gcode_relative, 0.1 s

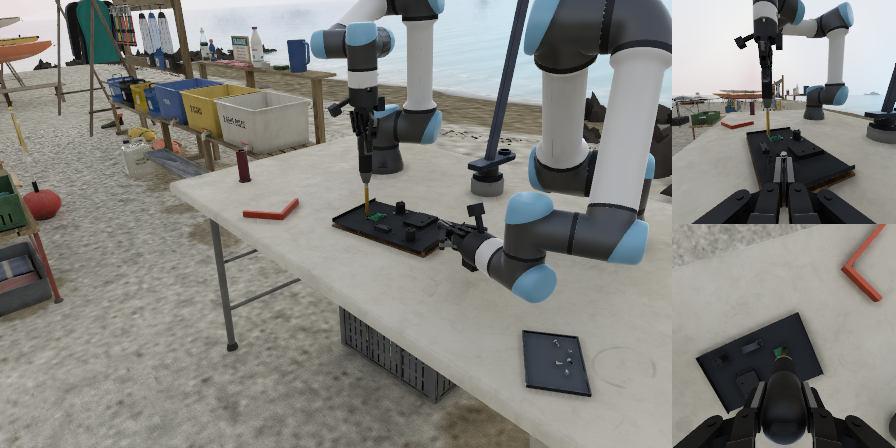R 434 -81 237, 0 0 -100, -26 -97 0, 36. L 455 223 97, -25 -97 0, -97 25 0, 3. Camera 1263 898 590, -54 -73 -41, -79 61 -6

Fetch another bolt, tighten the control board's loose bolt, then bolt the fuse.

T1 G91 G1 X0.0 Y0.5 Z-3.1 A0.0 B0.0 C0.0 S20.6
T2 G91 G1 X0.0 Y0.0 Z0.0 A0.0 B0.0 C0.0 S3.3
